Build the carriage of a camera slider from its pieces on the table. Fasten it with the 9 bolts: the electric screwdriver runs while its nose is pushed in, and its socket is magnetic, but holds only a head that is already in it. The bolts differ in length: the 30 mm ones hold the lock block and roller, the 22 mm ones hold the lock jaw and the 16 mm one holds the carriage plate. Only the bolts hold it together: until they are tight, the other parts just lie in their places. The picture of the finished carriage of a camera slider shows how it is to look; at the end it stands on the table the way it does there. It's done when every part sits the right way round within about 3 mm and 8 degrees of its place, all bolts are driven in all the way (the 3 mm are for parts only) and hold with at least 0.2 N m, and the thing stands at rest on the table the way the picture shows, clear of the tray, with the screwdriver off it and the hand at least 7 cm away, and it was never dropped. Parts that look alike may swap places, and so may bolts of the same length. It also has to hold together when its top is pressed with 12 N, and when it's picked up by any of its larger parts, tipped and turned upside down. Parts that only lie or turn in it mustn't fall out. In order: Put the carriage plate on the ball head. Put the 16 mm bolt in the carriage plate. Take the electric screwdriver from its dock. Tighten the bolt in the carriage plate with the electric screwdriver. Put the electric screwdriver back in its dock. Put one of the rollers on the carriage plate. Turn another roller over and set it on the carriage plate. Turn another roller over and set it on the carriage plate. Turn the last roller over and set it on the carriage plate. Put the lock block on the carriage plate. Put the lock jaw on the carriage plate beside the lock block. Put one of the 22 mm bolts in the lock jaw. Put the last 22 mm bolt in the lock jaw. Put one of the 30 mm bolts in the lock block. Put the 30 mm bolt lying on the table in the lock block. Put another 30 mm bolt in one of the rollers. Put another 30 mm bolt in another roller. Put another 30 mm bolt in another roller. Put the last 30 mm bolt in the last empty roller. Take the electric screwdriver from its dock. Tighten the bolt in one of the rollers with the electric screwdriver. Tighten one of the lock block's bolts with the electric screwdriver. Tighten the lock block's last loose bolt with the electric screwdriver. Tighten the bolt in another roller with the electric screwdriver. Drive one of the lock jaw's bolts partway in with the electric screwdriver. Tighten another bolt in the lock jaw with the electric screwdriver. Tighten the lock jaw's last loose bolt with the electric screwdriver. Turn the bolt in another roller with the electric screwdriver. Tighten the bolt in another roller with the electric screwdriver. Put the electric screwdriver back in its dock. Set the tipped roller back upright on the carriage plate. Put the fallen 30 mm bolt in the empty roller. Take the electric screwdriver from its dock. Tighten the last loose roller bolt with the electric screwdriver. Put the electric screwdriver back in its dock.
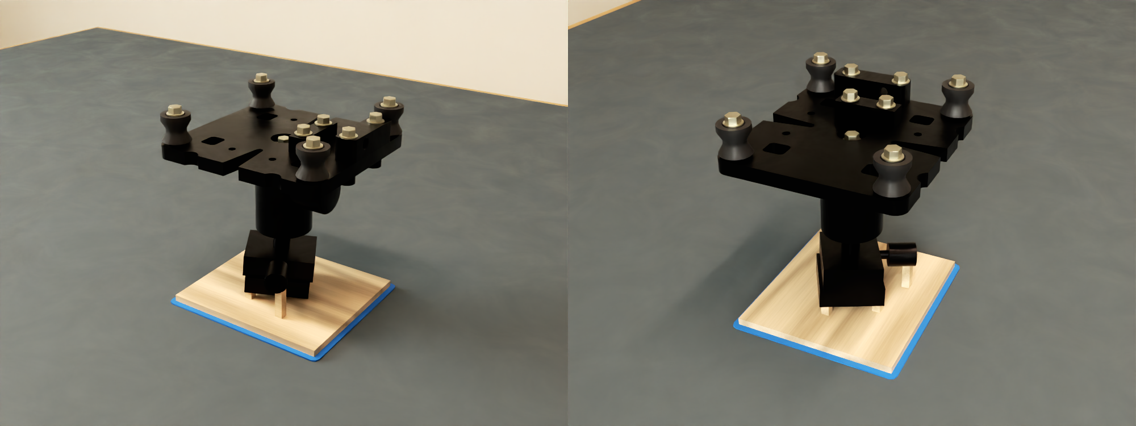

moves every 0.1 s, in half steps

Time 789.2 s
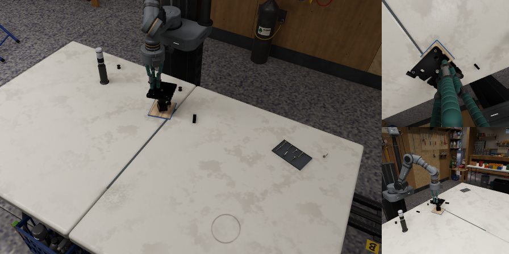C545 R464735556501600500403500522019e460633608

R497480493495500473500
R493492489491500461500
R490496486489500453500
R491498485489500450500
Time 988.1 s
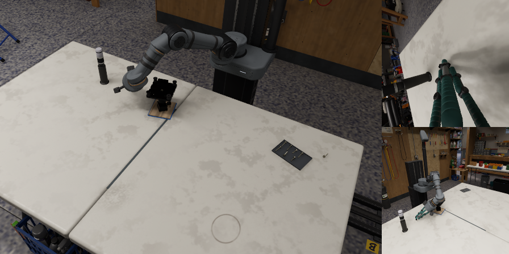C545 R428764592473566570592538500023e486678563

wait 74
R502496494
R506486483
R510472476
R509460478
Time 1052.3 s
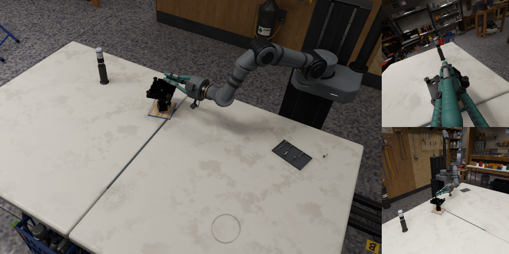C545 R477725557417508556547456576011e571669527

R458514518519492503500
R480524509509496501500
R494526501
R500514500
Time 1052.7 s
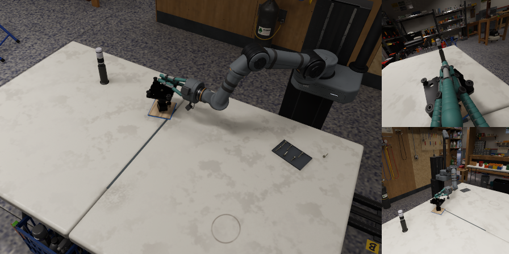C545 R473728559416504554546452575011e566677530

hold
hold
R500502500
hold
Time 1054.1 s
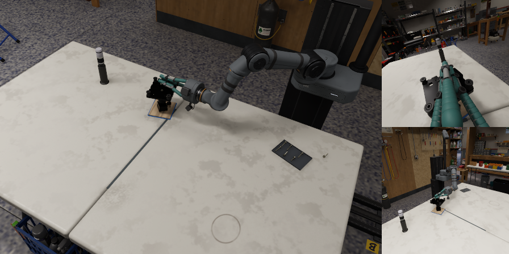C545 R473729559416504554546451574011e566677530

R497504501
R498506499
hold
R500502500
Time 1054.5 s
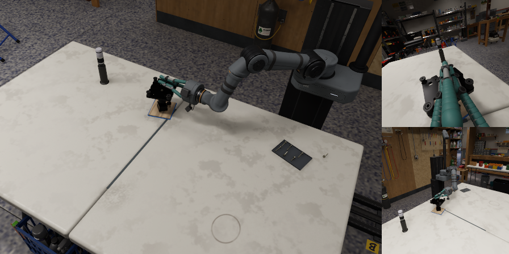C545 R473730559416503554546450574011e565679529

R500502500
R500504500
hold
R500502500
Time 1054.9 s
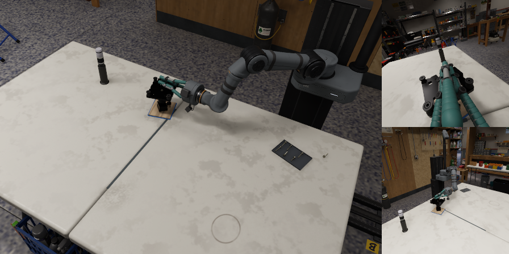C545 R473731559416503554546450574011e565679529

hold
R500502500
R500504500
hold
R500502500
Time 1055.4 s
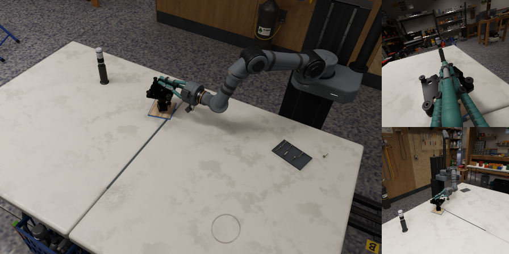C545 R473732559416503554546450574011e565680529

R500502500
R502504501
hold
R499504502
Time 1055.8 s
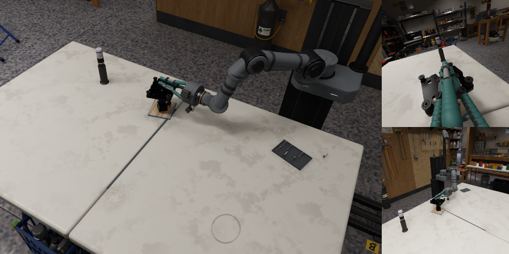C545 R473732559416503554546450574011e565680529

hold
R498504499
hold
R501502498
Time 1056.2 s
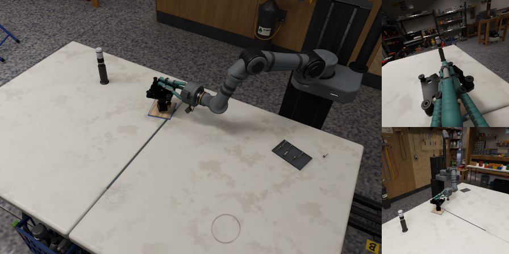C545 R472733559416503554546450574011e565681529

R500502500
R500504500
hold
hold
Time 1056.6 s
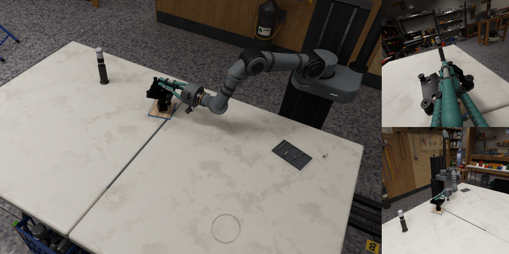C545 R473733559416503554546450574011e564681529

R502500501
hold
hold
Re488492504
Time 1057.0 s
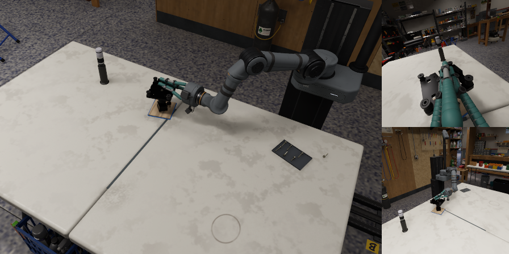C545 R473733559416503554546450574011e565681529

hold
hold
hold
hold
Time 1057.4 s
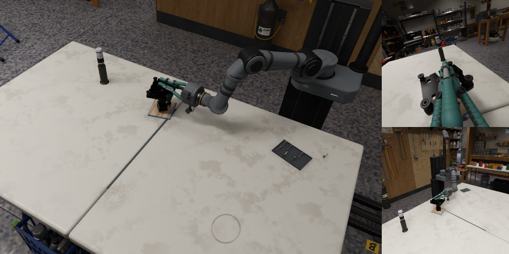C545 R473733559416503554546450574011e563680530

hold
hold
hold
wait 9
R500500500501500498514
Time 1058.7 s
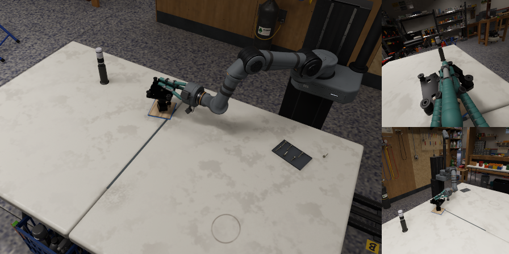C545 R473733559416503554546450574011e563680530

R500498500501500498513
R500496500500500500500
hold
R500498500
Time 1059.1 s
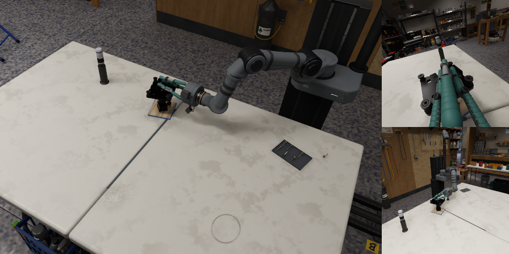C545 R473733559416503554545450574025e563680530

hold
hold
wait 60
R511494493
R523486486
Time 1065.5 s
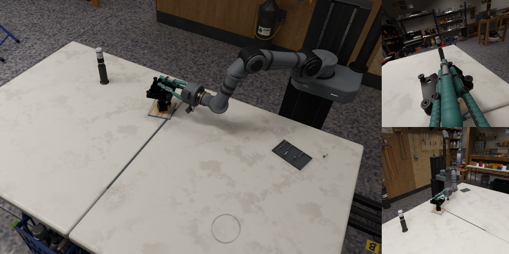C545 R474732559416503554545450574025e564679530

R534478479496502500500
R541476476488504497503
R558482468477506495500
R575494460468510494497
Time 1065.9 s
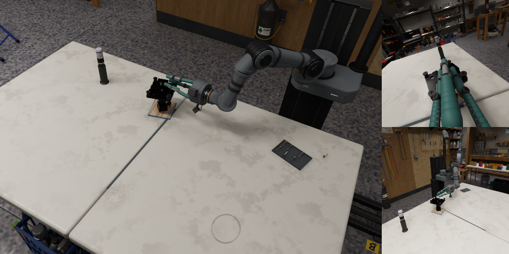C545 R483728554417510555546456577028e570669525

R584500453461512494500
R586502453459514493496
R588506454460516492500
R588508454460516492500
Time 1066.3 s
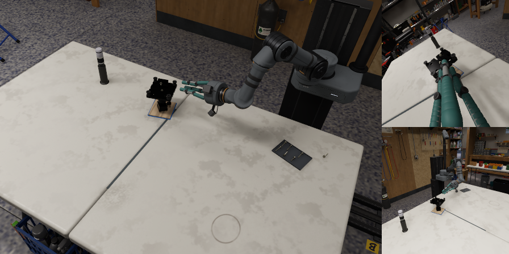C545 R501728544423530556551477583021e584656518

R587510451460516492500
R589512452462518493497
R589514452463520491507
R589514452463522491500
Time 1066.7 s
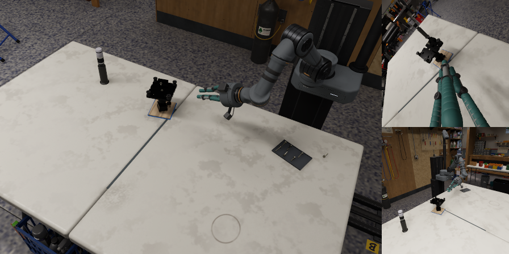C545 R520731534432549554561497579018e598647515

R589514452464522489500
R590514450466524490500
R590516448466524490500
R588522447467526489503
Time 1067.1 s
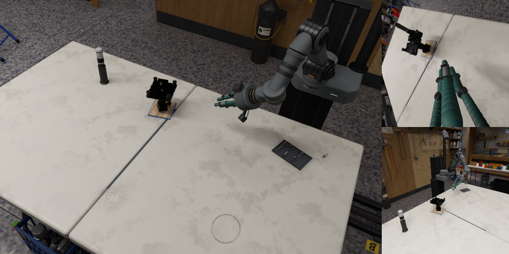C545 R539733523444566549573512567018e609641514

R589524449470528488500
R589524449470528488494
R590522450470528488500
R589522452472528487495
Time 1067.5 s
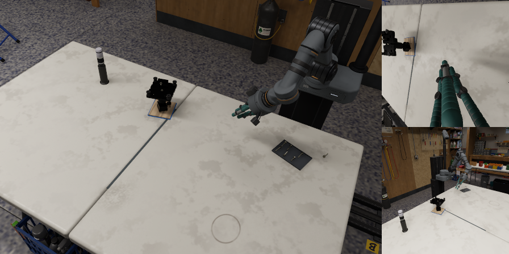C545 R558738512458580543586519548016e617638513

R589526452474530486500
R587528451474532486500
R587526451476532485500
R586526453476532485500
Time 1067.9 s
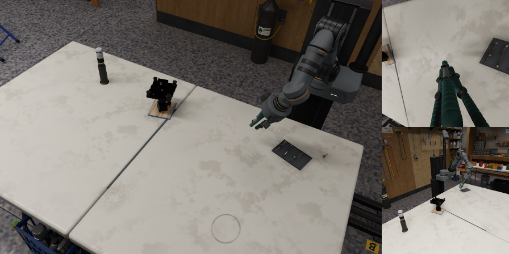C545 R577744502475590534595517524015e622637512

R587530451479532484500
R587532451480532483500
R587532448480532483500
R585532452482534484500
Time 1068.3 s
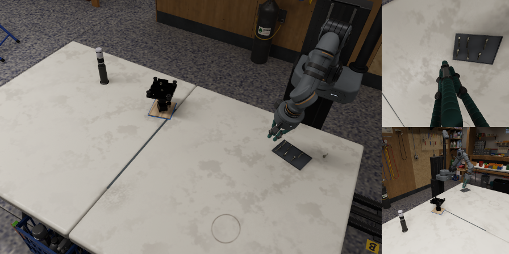C545 R596750492492597525600509500015e626638509

R585534452483534482500
R584534453483532482500
R569532461485528486500
R554530470489520488500
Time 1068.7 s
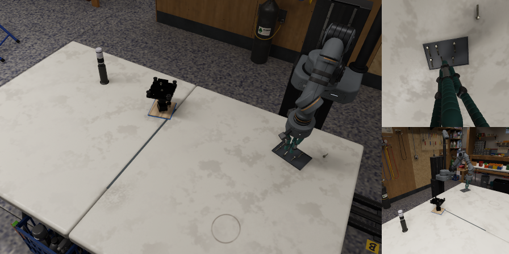C545 R613757483507599514597497477015e628640506

R534530484493512493500
R515530495
R504520500497502498500
hold
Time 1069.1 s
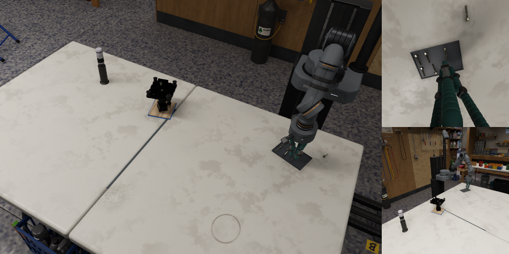C545 R618763481511599510596493472015e628642503

hold
hold
hold
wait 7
R502510501
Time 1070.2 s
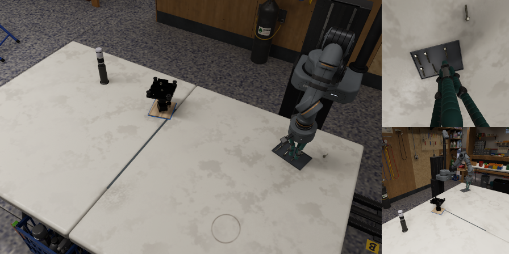C545 R618763481511599510596492471015e628642503

R504520500503500499500
R504524500
R502522501
R501514503
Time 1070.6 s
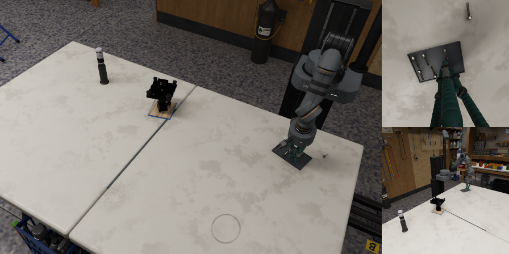C545 R619767481511599511596492471015e627645500

hold
hold
R500502500500500500492
R500502500500500500492
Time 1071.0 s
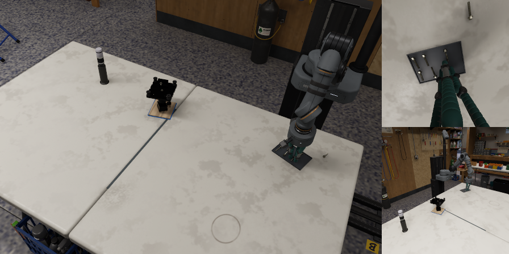C545 R619768481511599511595492471014e626645500

R500502500500500500486
hold
hold
hold
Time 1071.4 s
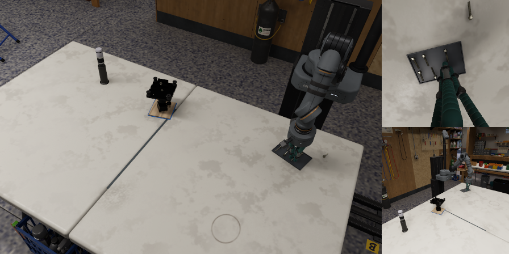C545 R619768481511599511595492471009e626645500

hold
hold
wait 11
R500496500
R496480502502498501500
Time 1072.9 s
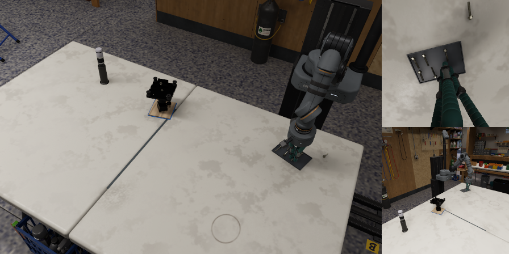C545 R618767481511599511596492471009e626645500

R487464509503496502500
R463460522508488505500
R437462533515480510500
R421462543518474513500
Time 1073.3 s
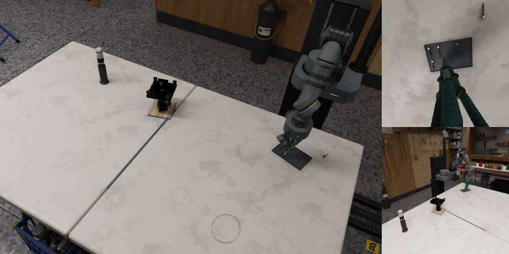C545 R609759486504598519598499482009e626642504

R415462548519472514500
R415462548521472516500
R415466548522472514500
R416468547522472514500
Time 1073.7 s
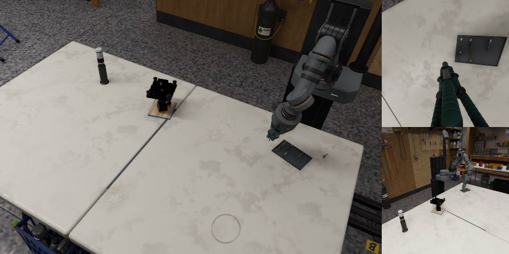C545 R591751497490594532600510503009e623640508

R416468547522472514500
R415466548525472513500
R415468548526472512500
R414468547526474512500
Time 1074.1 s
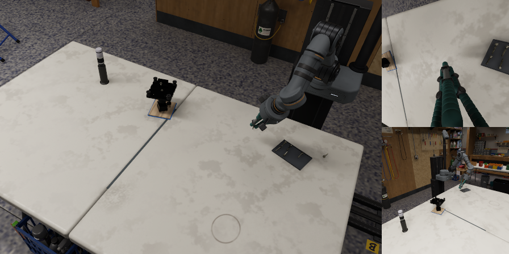C545 R573744507475587543596515525009e619640509

R415468546527474510500
R415470546527474510500
R415474546527474510500
R414478547530476509500
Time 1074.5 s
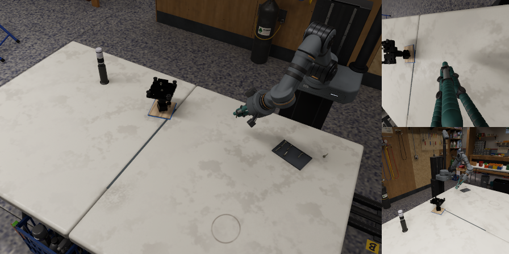C545 R555737517461575553588515545009e613642510

R414480547531476508500
R414480547531478508500
R416480547531478508500
R416484547532480506500
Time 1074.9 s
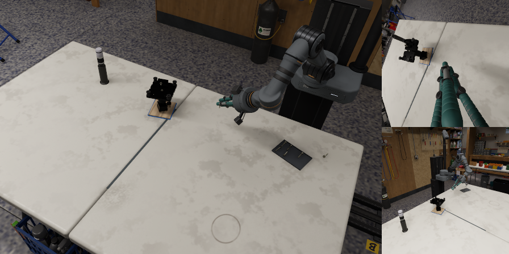C545 R537733527449561561580507560009e605646511

R414486547532480506500
R414488547532482506500
R415488546533482507500
R416488547535482505500
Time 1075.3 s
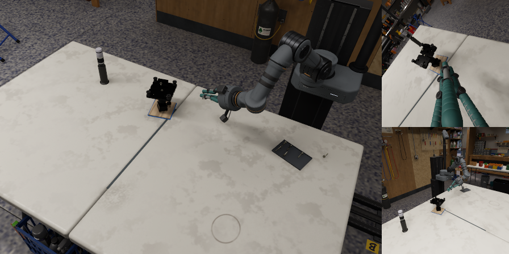C545 R518730537439543566571494570009e594652511

R415488546535484505500
R416490544536486503500
R418494540536486503500
R418498540536488503500
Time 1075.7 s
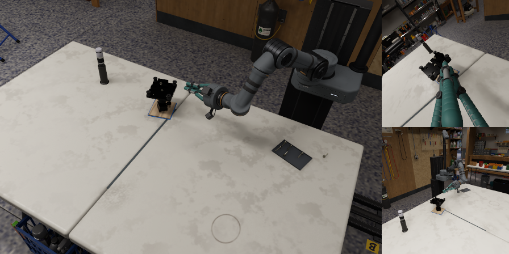C545 R501728546432524569565477572009e583662514

R417498542536488503500
R416498544536488503500
R421498543536488503500
R433504538531490503500
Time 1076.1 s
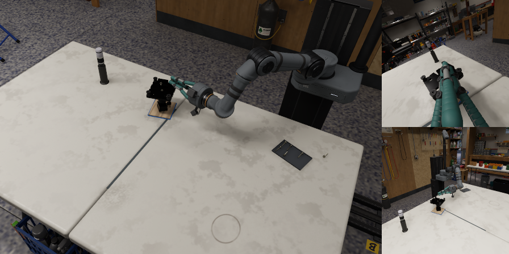C545 R484727555427505568561460569009e570675520

R448512531522492502500
R470522517513496501500
R489526503
R499518497
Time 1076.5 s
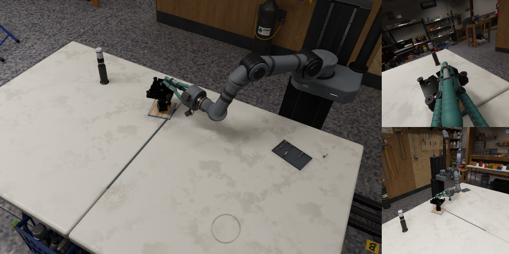C545 R478731558425499566560455566009e565684524

hold
hold
hold
hold
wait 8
